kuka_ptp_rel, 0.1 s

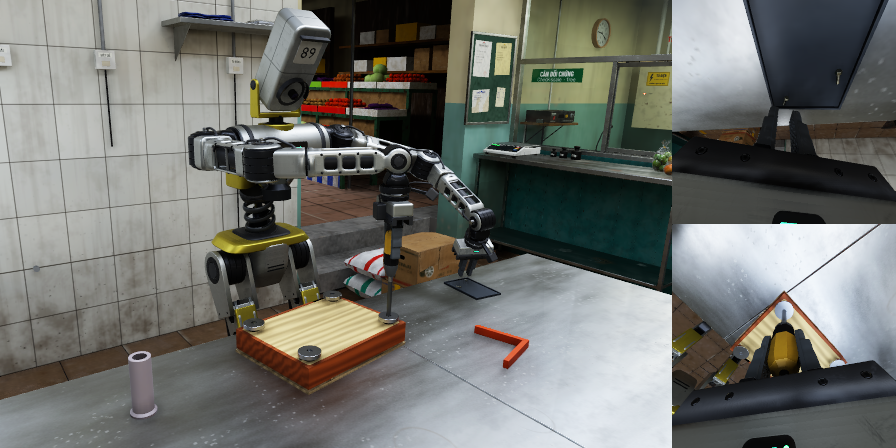R joints 91 6 -87 60 -91 93 -11, 534 -15 231, 0 0 -100, 91 -42 0, 31. L joints 64 61 -90 71 -102 87 -16, 379 483 32, -36 20 -91, -49 -87 0, 18. Torso joints 429. Base. Camera 1338 -854 587, -74 62 -25, 64 77 2

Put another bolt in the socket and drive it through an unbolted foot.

R: PTP_REL {A1 -0.15, A2 -0.17, A3 -0.09, A4 -0.26, A5 -0.08, A6 -0.16, A7 -0.09}
R: GRIP(0.0)
L: PTP_REL {A1 -0.01, A2 -0.05, A3 0.00, A4 -0.09, A5 0.01, A6 -0.01, A7 -0.04}
